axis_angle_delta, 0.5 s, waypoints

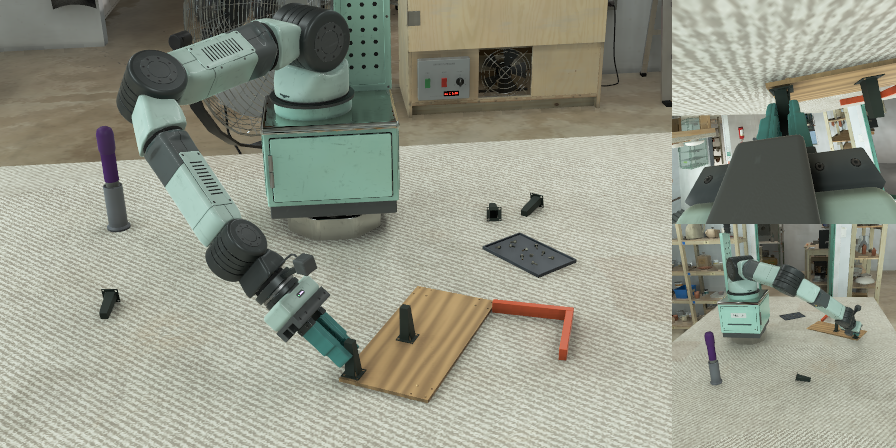R 569 3 45, 34 69 -63, -89 46 1, 15. Camera 1819 -7 840, -91 0 -42, 3 100 -4

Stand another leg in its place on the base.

position: -0.1 0.0 -0.5; gripper: 0.0
